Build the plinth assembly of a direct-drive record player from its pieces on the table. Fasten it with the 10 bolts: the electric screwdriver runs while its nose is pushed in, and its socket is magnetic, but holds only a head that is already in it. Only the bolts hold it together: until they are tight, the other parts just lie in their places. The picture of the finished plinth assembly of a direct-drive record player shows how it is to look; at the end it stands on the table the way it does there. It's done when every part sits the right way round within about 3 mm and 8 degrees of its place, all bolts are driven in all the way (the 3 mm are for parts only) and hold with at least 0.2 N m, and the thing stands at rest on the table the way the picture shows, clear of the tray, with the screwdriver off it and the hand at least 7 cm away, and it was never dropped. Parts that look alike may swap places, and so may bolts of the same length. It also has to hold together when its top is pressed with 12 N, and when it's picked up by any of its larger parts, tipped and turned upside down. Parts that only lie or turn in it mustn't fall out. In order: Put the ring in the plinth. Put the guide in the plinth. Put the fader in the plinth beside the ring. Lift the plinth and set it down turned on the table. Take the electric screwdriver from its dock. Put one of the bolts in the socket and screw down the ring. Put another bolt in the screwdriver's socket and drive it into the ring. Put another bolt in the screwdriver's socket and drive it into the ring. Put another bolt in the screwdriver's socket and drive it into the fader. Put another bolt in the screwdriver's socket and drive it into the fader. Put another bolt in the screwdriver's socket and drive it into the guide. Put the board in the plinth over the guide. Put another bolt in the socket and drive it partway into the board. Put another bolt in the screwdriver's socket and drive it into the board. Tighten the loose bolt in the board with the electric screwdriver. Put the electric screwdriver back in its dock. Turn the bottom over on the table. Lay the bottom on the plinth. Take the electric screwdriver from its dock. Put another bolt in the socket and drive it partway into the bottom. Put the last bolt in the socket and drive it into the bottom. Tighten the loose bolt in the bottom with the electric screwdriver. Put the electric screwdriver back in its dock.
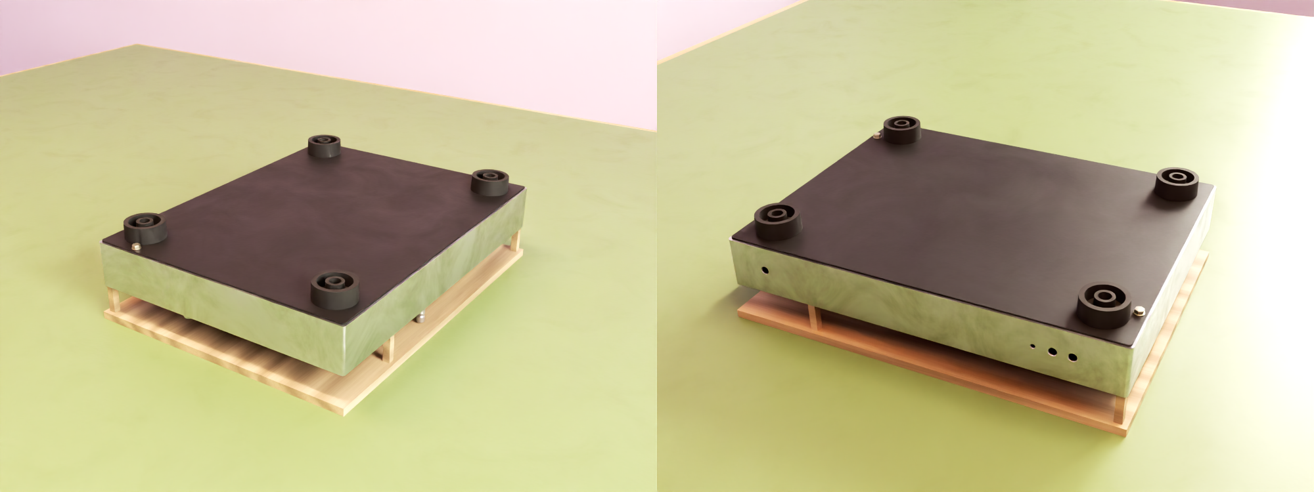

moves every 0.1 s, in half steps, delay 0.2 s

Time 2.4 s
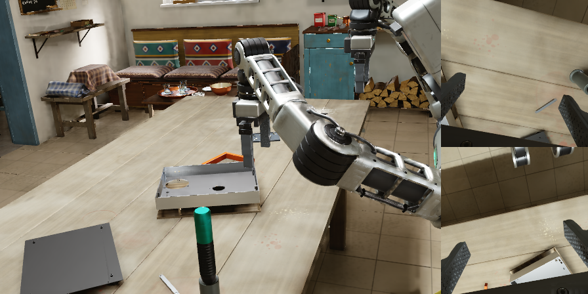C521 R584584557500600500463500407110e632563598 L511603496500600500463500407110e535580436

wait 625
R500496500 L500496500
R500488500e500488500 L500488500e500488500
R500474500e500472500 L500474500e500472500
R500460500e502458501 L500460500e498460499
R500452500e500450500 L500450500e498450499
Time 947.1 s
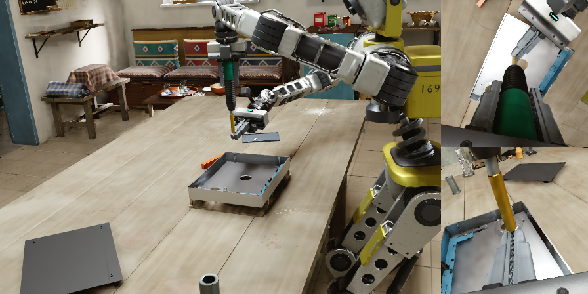C521 R501632612445529422418500558002e590610696 L500590612500600500599500483031e527546546

R500498500 L500500500500470500500
L500500500500462500500
L500500500502460501500
L500500500500462500500
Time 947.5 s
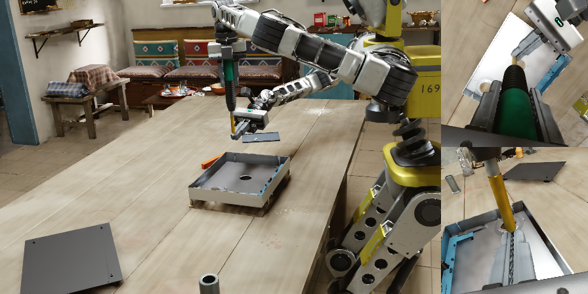C521 R501632612445530422418500558001e590609696 L500590612500600500600500503031e527545546

L500500500500462500500
L500500500499462502500
L500498500500462500500
L500500500500462500500
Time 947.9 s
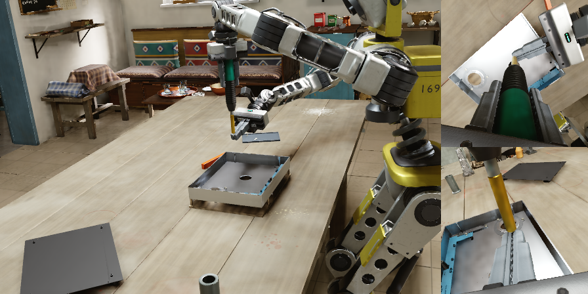C521 R501632612445530422418500558001e590609696 L500590612500600500595500531031e527544546

L500500500500462500500
L502500501499462502500
L500498500500462500500
L500500500500462500500
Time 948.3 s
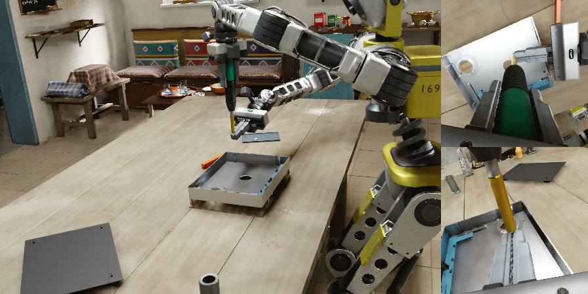C521 R501632612445529422418500558001e590609696 L500590612500600500584500554031e528544546

L500500500500460500500
L500500500500462500500
L500498500500462500500
L500498500500462500500
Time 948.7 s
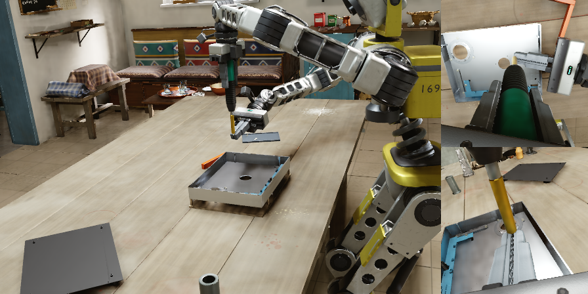C521 R501631612445529422418500558001e590609696 L500591612500600500562500579031e528543546

L500496500500462500500
L500498500502462501500e507488499
L500500500501464503500
L500500500499478502500
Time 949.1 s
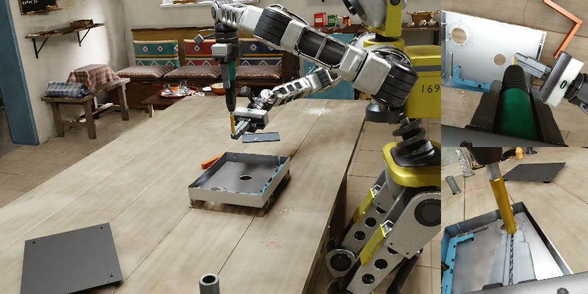C521 R500631612445529422418500558001e590610697 L500591612500600500537500593031e529542547

L500498500
hold
hold
hold
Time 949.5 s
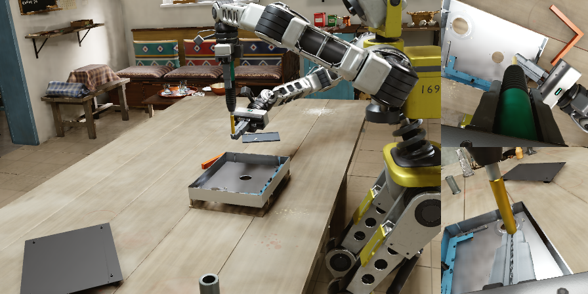C521 R500631612445529422418500558001e590610697 L500591613500600500527500596031e530541547

hold
hold
hold
hold
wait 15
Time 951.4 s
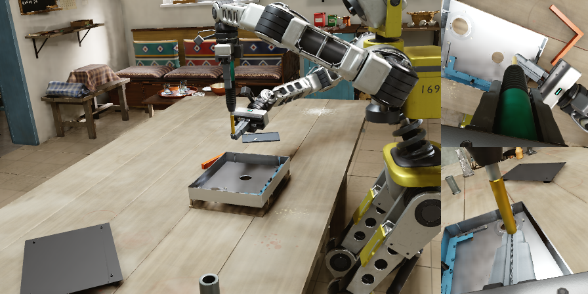C521 R501631612445529422418500558001e590610697 L500591613500600500528500596031e530541547

hold
hold
hold
hold
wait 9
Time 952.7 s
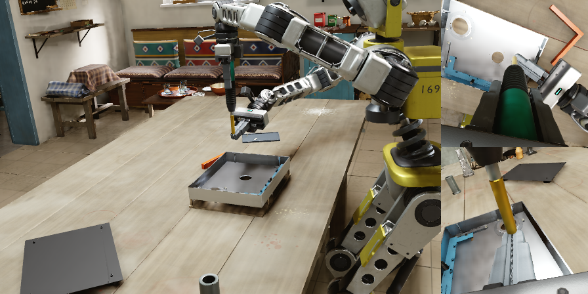C521 R501631612445529422418500558001e590610697 L500591612500600500528500596031e530541547

hold
hold
hold
hold
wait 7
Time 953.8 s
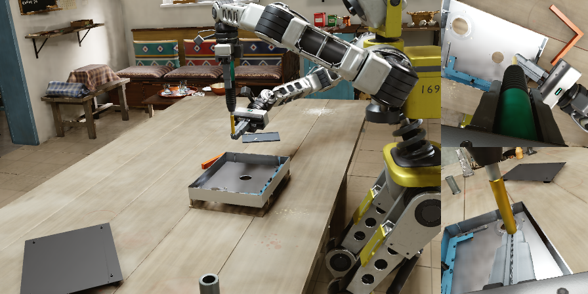C521 R501631612445529422418500558001e590610697 L500591612500600500528500596031e530541547

hold
hold
hold
hold
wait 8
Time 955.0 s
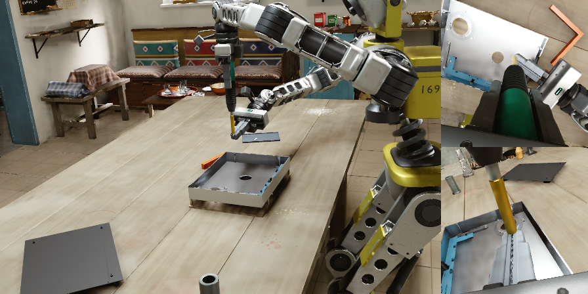C521 R501631612445529422418500558001e590610697 L500591612500600500528500596031e530541547

hold
hold
hold
hold
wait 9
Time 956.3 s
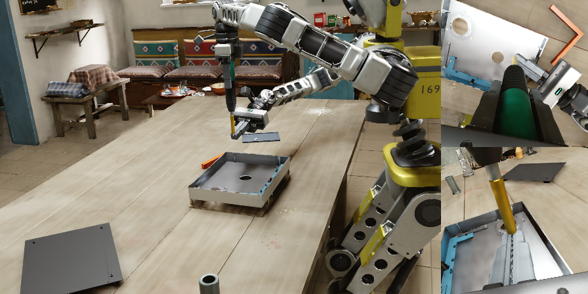C521 R501631612445529422418500558001e590610697 L500591612500600500528500596031e530541547

hold
hold
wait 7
R500500500500500500514
R500500500500500500508
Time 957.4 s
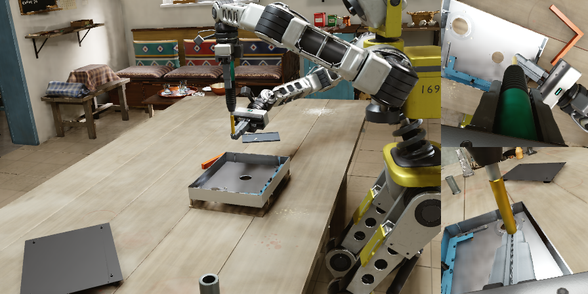C521 R501631612445529422418500558001e590610697 L500591613500600500528500596031e530541547

hold
hold
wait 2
R505500507 L503494499
R515500520 L510484498
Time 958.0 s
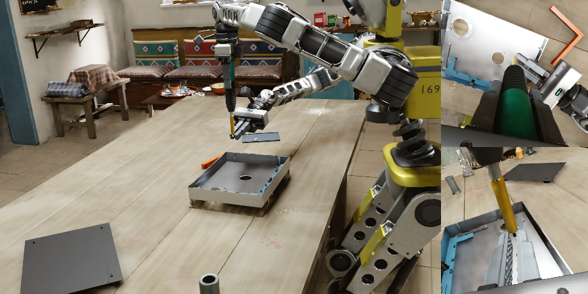C521 R500631612445529422418500558007e590610697 L500591612499600500527501596031e530541547

R521500530506500496500 L524488496
R521502535517498488500e510452525 L546514496
R518504537524498483500 L564536491501500498500
R515506538527500480500 L574544489
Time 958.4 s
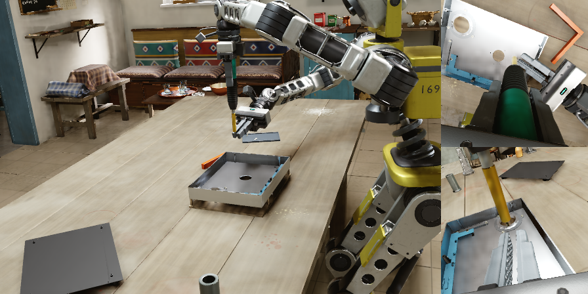C521 R503632616445531422418500558007e593608699 L503589612499600500528501596031e530539545

R515506538530500479500 L577544488
R514504536530500479500 L579542489
R512506535530500479500 L576542490
R512506535529500481500 L571540490
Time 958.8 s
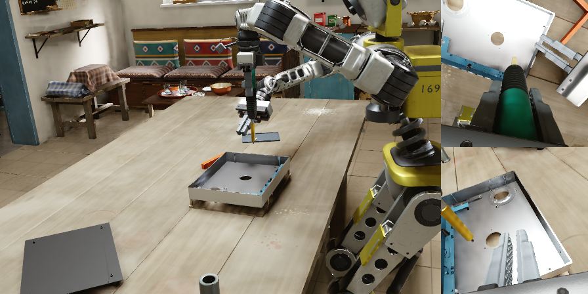C521 R507633625453556432418500557007e592595703 L520600610500600500527500596031e529537538

R514504536529500481500 L557534492
R513502537530500479500 L538528496
R513502537530500479500 L521524499
R513502537530500479500 L509522500
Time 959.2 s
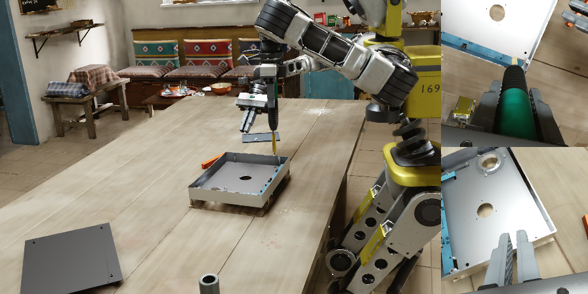C521 R510634632461574445418500557007e590592703 L533608608500600500528500596031e529537537

R515502538530500479500 L504520500
R515502538529500481500 L502520501
R513500537529500481500 L500520500
R516498536530500479500 L500516500
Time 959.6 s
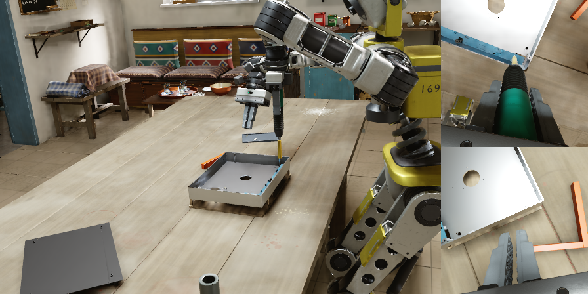C521 R513634641476591466418500557007e584588702 L536614608500600500528500596031e528539539

R516498536530500479500 L500510500
R513498537529500481500
R510498534524500483500
R508498524518500486500e481486493
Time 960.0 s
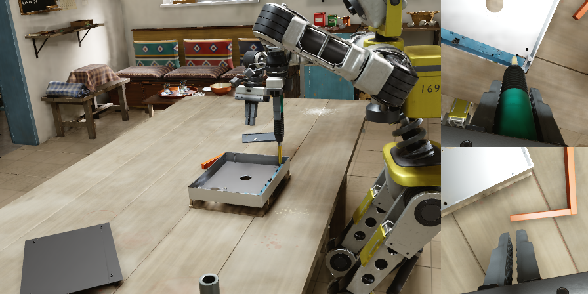C521 R516634650490599487418500557007e578586700 L536617608500600500527500596031e528540539

R506498514512500493500
R505498509509500495500
hold
R501500503
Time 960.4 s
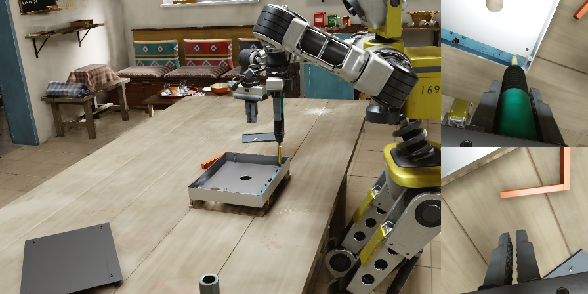C521 R518633654499600499418499557007e575584699 L536617608500600500528500596031e528540539

hold
R500500500
hold
hold
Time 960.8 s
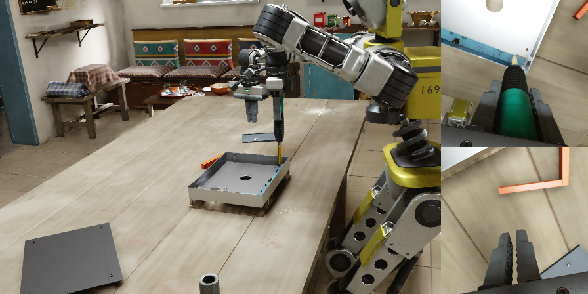C521 R518634655500600500418500557007e575584699 L536617608500600500528500596031e528540539

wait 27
L501498498
L499500497
hold
L500500500
L502500501
L502502501
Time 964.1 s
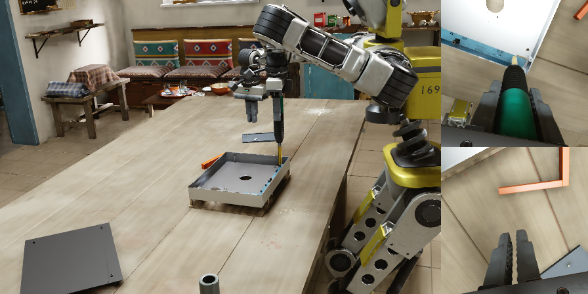C521 R518634655500600500418500557007e575584699 L536617607500600500527500596031e528540539

hold
L500500500
hold
L499498497
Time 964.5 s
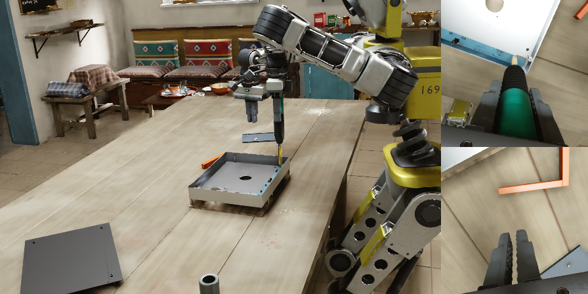C521 R518634655500600500418500557007e575584699 L536618608500600500527500596031e528541539

L501498498
L503498499
L502498501
L500498504
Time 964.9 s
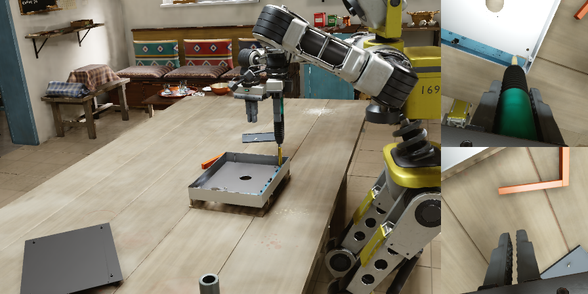C521 R518634655500600500418500557007e575584699 L536618607500600500527500596031e528541539

L498498504
L498500499
L499500497
L501500498
